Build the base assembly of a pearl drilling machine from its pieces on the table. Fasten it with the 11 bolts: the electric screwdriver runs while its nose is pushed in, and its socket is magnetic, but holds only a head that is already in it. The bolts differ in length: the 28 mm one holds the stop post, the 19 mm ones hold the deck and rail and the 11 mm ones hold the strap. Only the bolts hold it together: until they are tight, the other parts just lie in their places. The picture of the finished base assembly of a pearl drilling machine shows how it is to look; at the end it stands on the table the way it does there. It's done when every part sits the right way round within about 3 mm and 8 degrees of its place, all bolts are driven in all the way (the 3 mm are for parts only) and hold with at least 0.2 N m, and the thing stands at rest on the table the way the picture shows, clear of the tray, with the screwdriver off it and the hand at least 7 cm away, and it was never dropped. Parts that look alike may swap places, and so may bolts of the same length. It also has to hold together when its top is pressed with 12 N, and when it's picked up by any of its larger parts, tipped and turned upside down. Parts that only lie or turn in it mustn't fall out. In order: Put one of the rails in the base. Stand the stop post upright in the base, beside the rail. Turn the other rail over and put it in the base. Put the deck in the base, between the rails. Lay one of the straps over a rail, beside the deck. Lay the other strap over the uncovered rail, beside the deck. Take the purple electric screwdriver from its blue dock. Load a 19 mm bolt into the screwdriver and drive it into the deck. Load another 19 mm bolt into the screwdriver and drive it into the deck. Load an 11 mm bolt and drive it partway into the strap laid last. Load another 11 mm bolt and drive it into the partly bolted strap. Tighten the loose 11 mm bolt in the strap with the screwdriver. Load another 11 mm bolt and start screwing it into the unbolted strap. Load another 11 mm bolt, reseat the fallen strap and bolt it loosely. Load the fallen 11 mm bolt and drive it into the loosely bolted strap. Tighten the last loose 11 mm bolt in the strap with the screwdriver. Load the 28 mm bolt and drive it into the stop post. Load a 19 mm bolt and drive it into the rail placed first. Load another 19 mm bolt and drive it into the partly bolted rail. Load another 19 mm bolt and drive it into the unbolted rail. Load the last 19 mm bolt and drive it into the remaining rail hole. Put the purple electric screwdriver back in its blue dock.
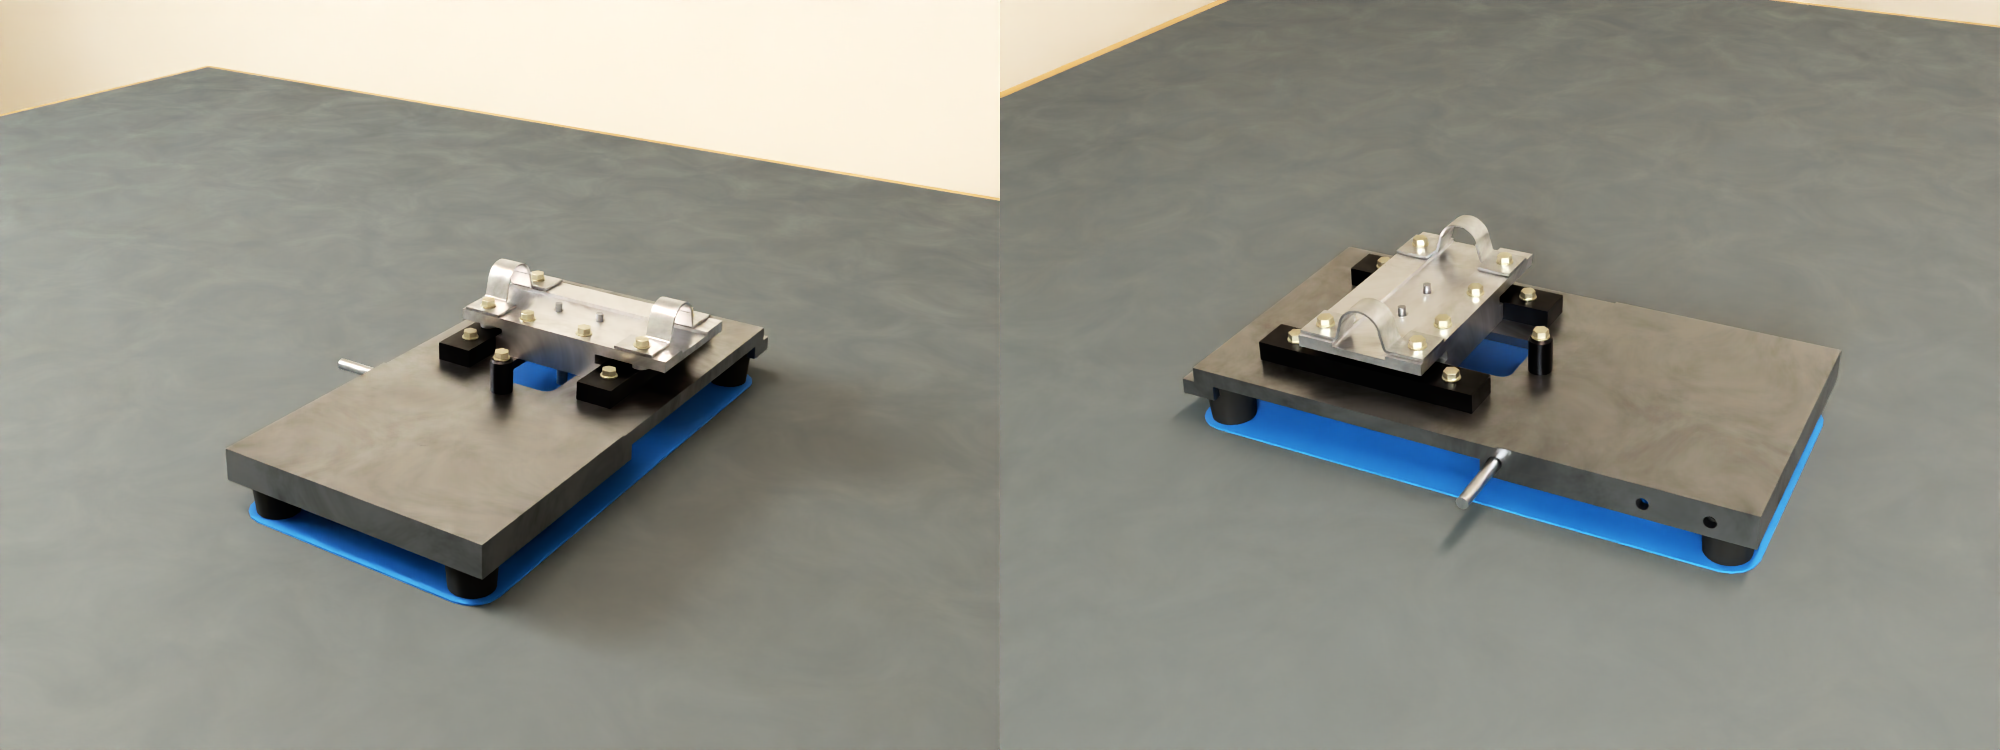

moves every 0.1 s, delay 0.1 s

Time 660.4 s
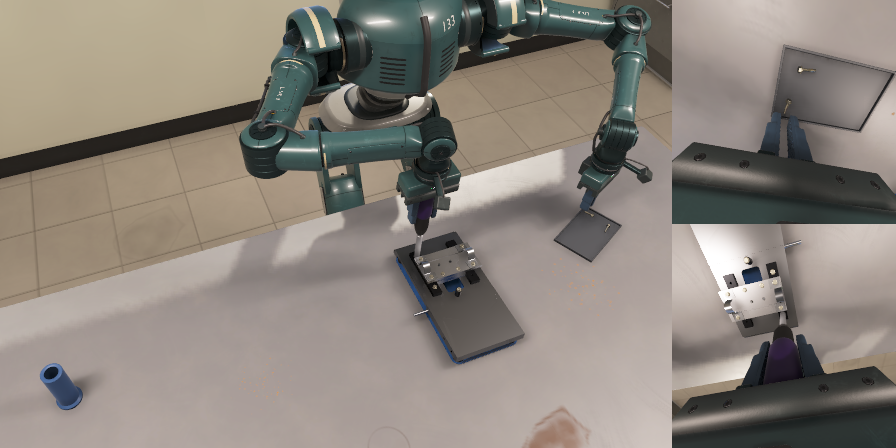C549 R544733453498600506407501464035e470683449 L650771495499600500430499429011e669694565

R500506500
hold
hold
R499505500
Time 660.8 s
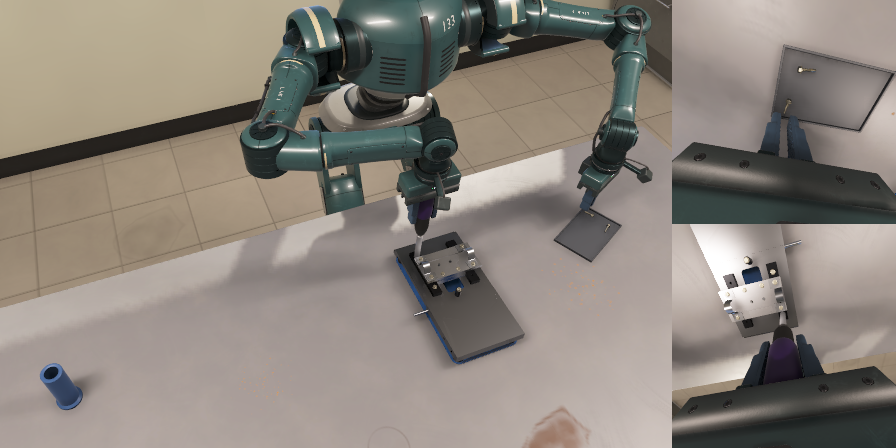C549 R544734453498600506407500464035e470683449 L650771495499600500430499429011e669694565

R499505500500500500500
hold
R500506500
L500500499500501499500
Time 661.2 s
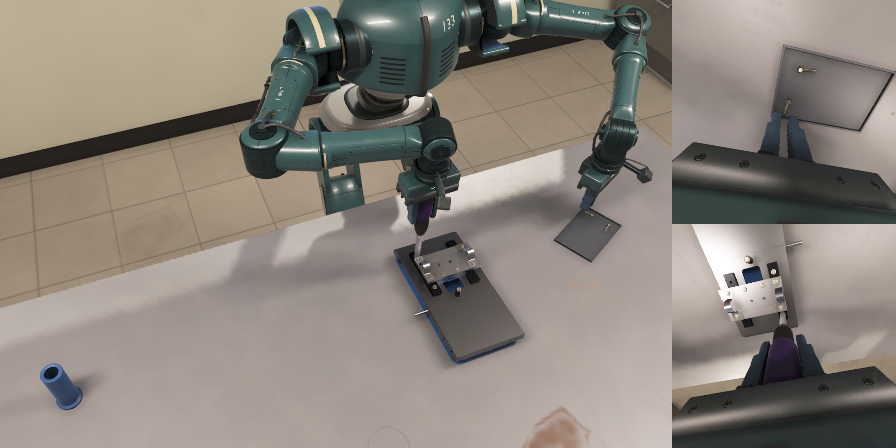C549 R544734453498600506407501463035e470683449 L650771495499600500430499429011e669694565

L502502498500502499500
L503503497500504500500
L503503496500505500500
L503503496500504500500
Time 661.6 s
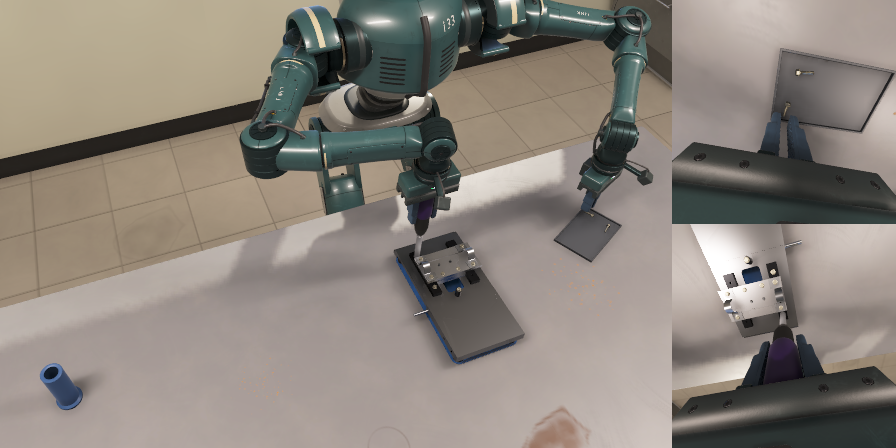C549 R544734453498600506407500464035e470683449 L651771495499600500427499432011e669695565

L502505498
L500506500
L499506500
L500505499
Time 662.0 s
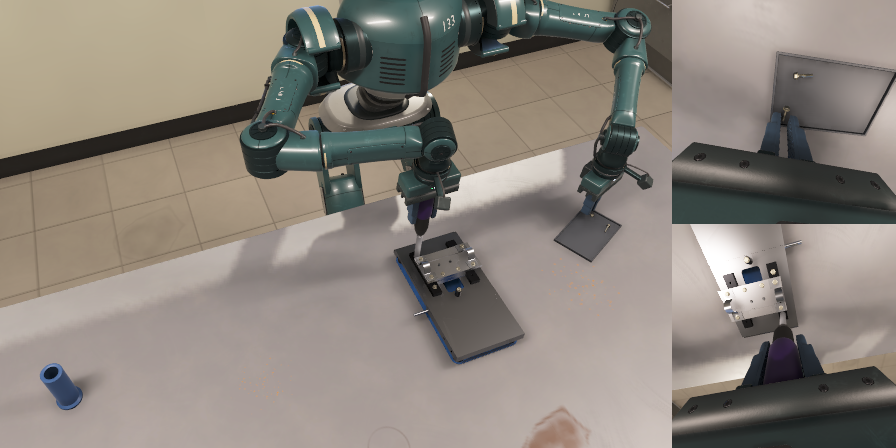C549 R544734453498600506407500464035e470683449 L651773494499600500425499434011e669695564

L500505499
L500505499
L500505499
L500504500
